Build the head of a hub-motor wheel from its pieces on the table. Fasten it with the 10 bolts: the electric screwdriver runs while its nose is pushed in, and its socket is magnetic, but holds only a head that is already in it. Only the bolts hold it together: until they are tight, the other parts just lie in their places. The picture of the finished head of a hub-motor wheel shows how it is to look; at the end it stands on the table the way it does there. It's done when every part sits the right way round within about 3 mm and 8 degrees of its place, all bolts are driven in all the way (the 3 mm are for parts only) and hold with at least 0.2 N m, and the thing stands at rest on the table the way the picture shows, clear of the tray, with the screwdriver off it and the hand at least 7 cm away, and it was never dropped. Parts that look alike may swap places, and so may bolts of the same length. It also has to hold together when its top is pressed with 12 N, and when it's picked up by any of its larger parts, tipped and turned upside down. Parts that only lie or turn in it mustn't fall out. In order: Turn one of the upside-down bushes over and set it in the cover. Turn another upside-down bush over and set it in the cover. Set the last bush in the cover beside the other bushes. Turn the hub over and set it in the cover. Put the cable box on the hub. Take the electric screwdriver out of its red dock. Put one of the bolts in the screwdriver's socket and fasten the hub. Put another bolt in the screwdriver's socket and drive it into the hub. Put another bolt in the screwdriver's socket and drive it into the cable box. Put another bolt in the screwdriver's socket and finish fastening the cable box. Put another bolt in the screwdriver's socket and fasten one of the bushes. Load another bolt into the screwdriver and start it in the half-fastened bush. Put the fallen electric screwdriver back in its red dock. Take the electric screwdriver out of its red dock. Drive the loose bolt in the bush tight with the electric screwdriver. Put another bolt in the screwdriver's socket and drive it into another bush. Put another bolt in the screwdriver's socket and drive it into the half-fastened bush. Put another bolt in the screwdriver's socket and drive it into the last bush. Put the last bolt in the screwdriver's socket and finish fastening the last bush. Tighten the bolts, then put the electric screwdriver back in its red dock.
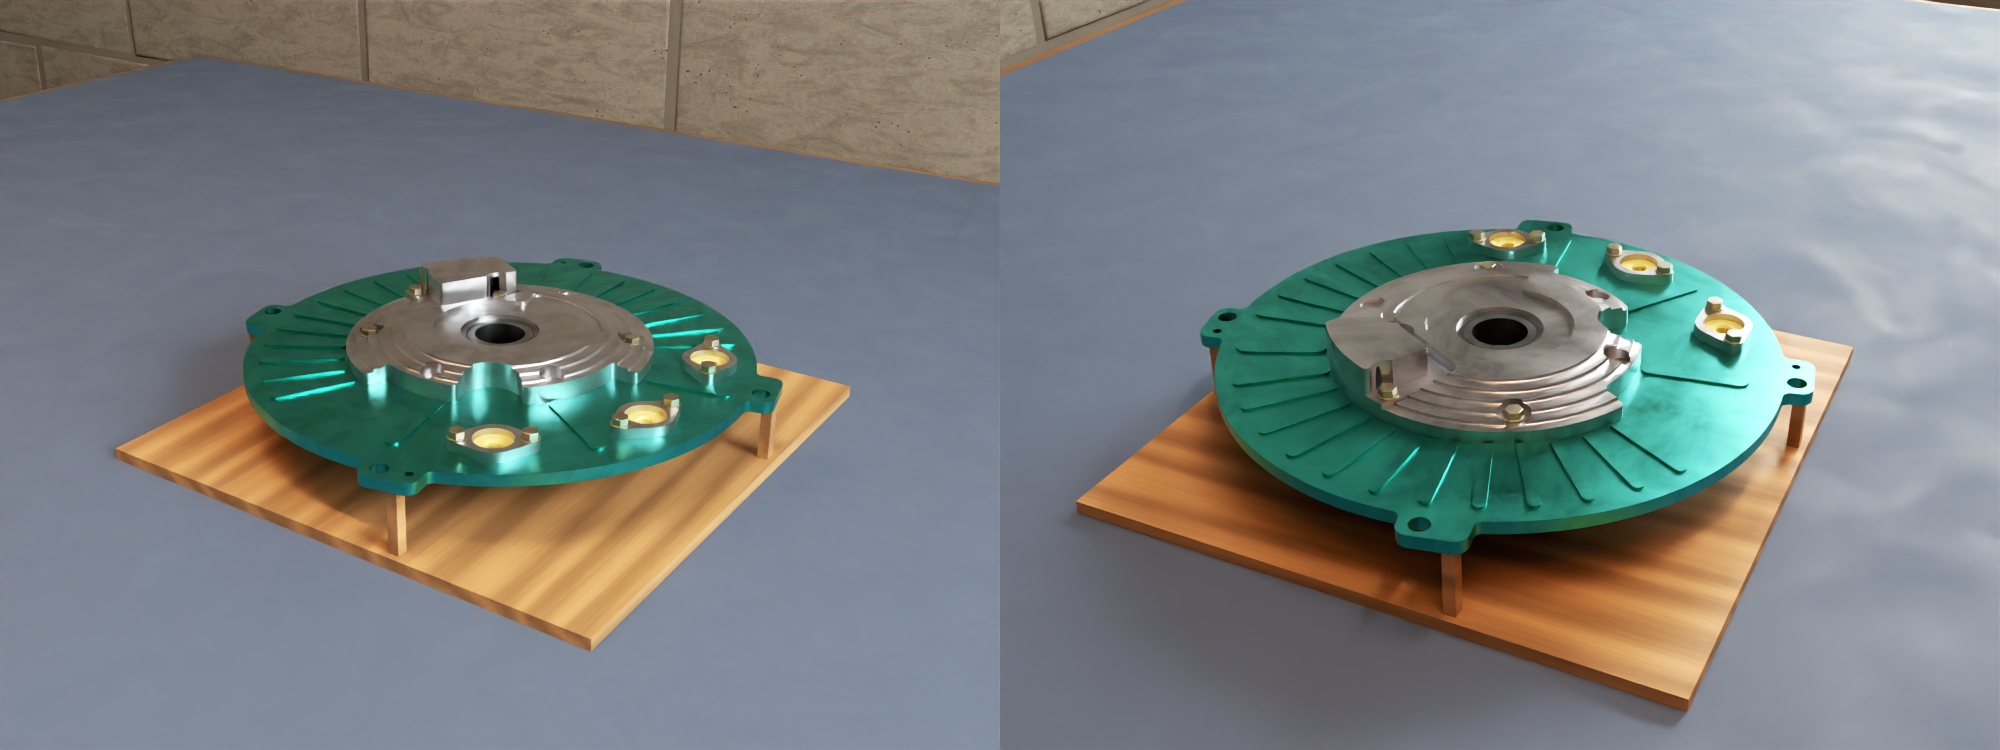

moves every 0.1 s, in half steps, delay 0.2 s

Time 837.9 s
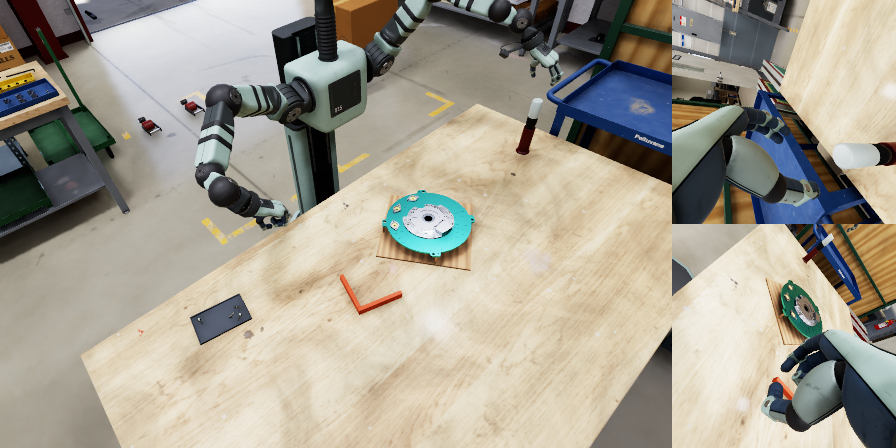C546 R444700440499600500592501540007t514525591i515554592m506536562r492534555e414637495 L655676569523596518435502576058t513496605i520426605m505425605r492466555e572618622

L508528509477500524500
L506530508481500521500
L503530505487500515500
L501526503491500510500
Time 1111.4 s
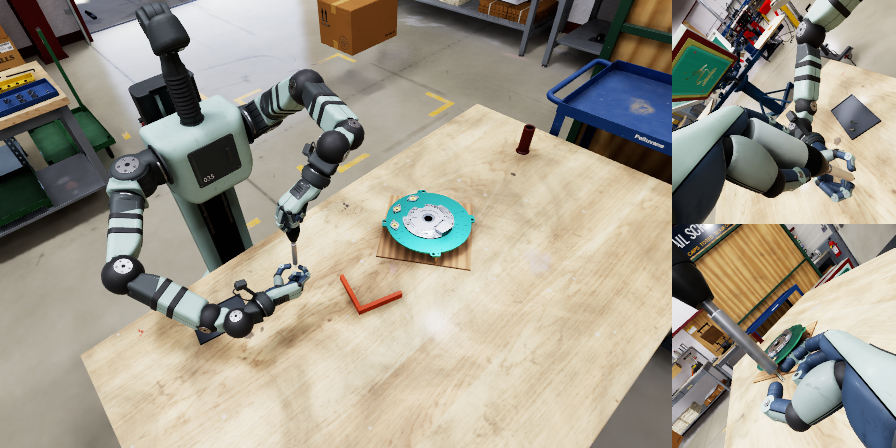C546 R457711417516496599598507484007t515525590i515554592m505537562r492534555e359689397 L461672416486599499577511563027t512481604i519441605m504443605r491464547e470631496

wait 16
Li499517494
hold
hold
hold
hold
hold
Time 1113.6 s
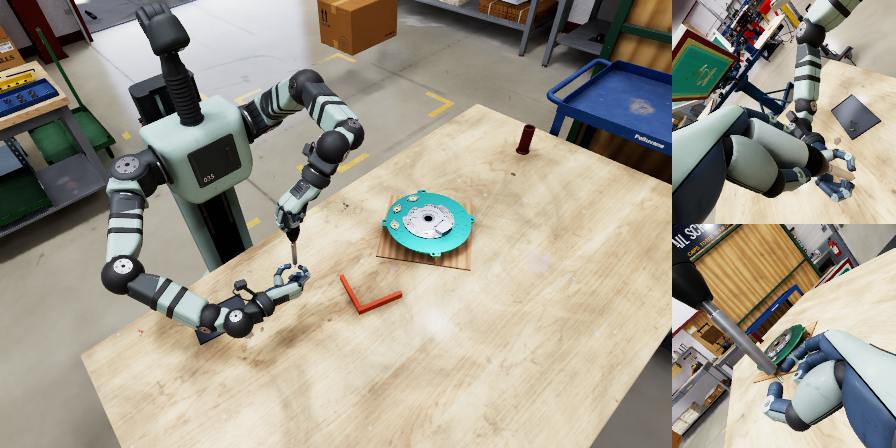C546 R457711417516496599598507484007t515525590i515554592m505537562r492534555e359689398 L461672416486599499577511563026t512481604i521442605m504443605r491464547e470631496

Lt504471490
hold
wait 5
Lt505471490
hold
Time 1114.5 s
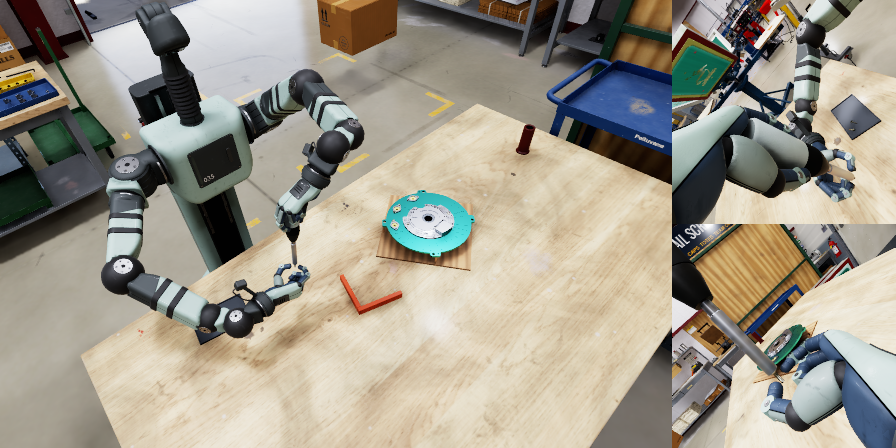C546 R457711417516496599598507484007t515525590i515554592m505537562r492534555e359689398 L461672416486599499577511563026t512481604i521442605m504443605r491464547e470631496

hold
Li496517494
Lm501511496
hold
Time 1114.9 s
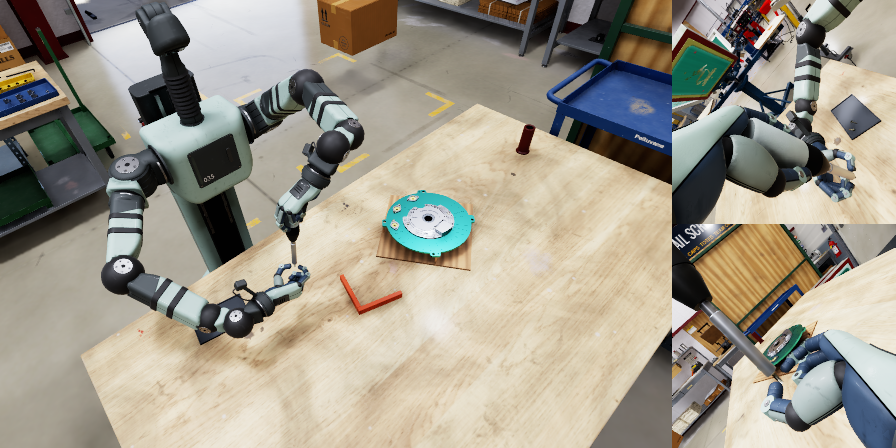C546 R457711417516496599598507484007t515525590i515554592m505537562r492534555e359689398 L461672416486599499577511563026t513481605i521441605m504443605r491464547e470631496

Lt503471490
Lt502471490
hold
hold
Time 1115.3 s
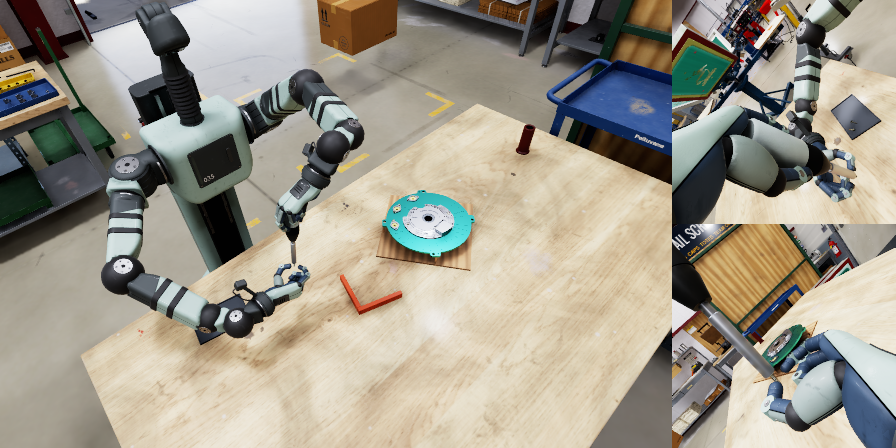C546 R457711417516496599598507484007t515525590i515554592m505537562r492534555e359689398 L461672416486599499577511563027t514481605i519441605m506443605r491464547e470631496

hold
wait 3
Lt501471490
hold
Li499517495
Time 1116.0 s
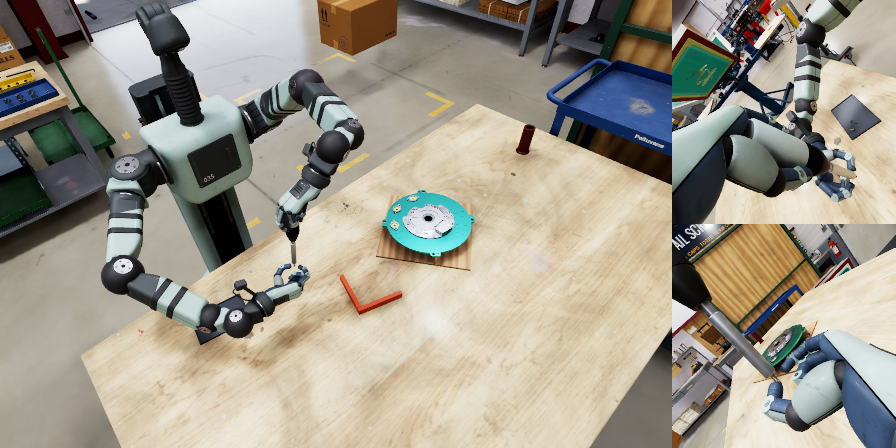C546 R457711417516496599598507484007t515525590i515554592m505537562r492534555e359689398 L461672416486599499577511563027t514481605i519441605m506443605r491464547e470631496

hold
Lt503471490
hold
Lt504471490
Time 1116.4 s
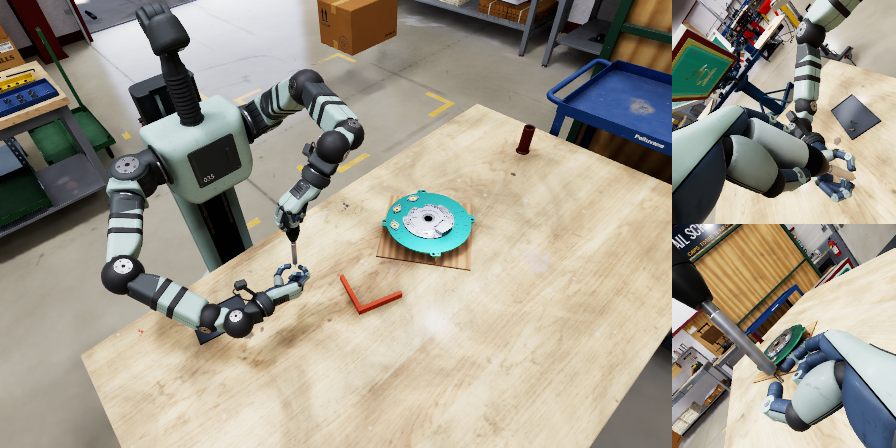C546 R457711417516496599598507484007t515525590i515554592m505537562r492534555e359689398 L461672416486599499577511563026t512481604i521441605m506443605r491464547e470631496

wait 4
Lt505471489
hold
hold
Lt504471490
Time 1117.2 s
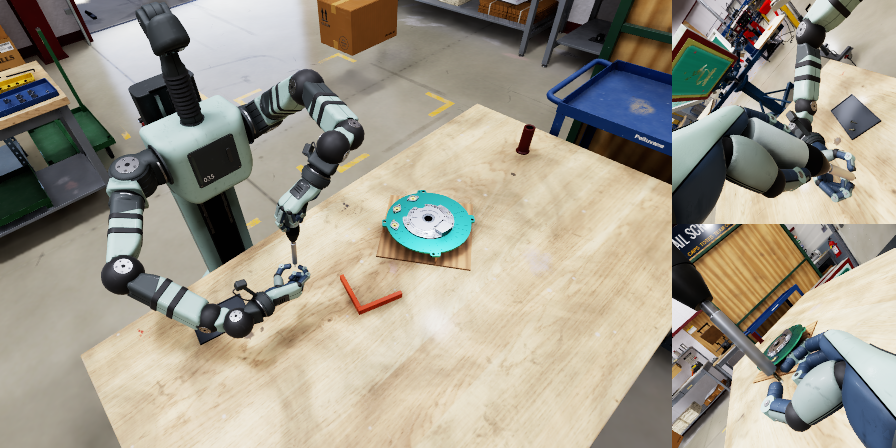C546 R457711417516496599598507484007t515525590i515554592m505537562r492534555e359689398 L461672416486599499577511563027t513481604i521441605m506443605r491464547e470631496

Li496517494
hold
Li497517494
hold
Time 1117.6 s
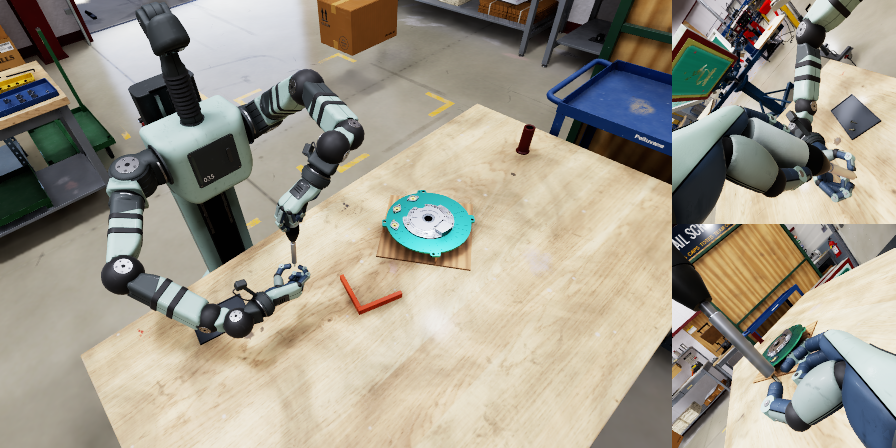C546 R457711417516496599598507484007t515525590i515554592m505537562r492534555e359689398 L461672416486599499577511563027t514481605i520441605m506443605r491464547e470631496

Lt502471490
hold
hold
hold
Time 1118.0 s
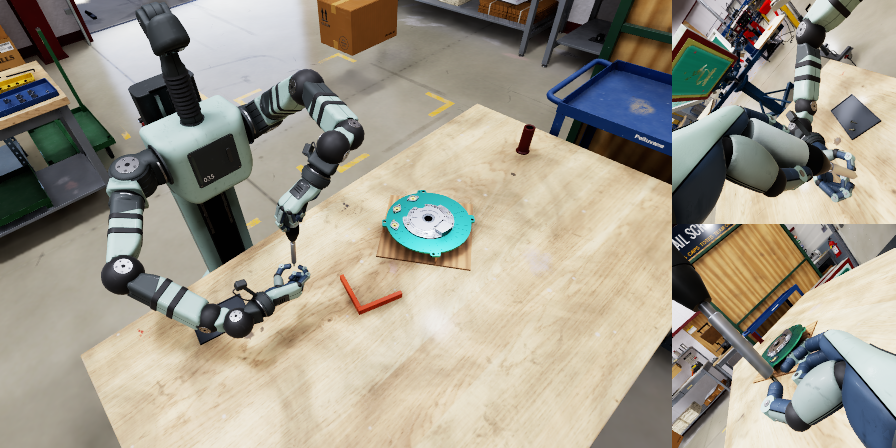C546 R457711417516496599598507484007t515525590i515554592m505537562r492534555e359689398 L461672416486599499577511563027t514481605i520441605m506443605r491464547e470631496

hold
hold
Lt502471490
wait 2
R497498497 L499494504
R494498492 L503490505t502471490
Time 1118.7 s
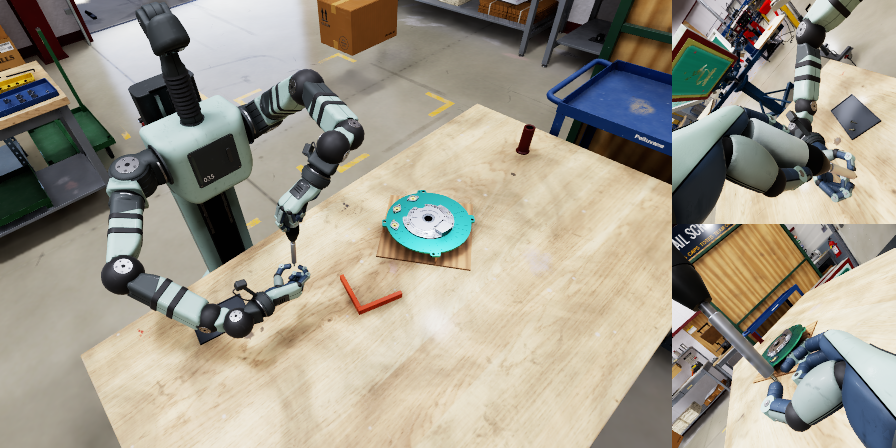C546 R457711417516496599598507484007t515525590i515554592m505537562r492534555e359689398 L461672416486599499577511563027t514481605i520441605m506443605r491464547e470631496

R490500484494500500500 L510486509500498500500
R487500477490500499500 L518486516
R482500471484500497500 L529488526501496498500
R477502474477498494500 L539494534501494498500
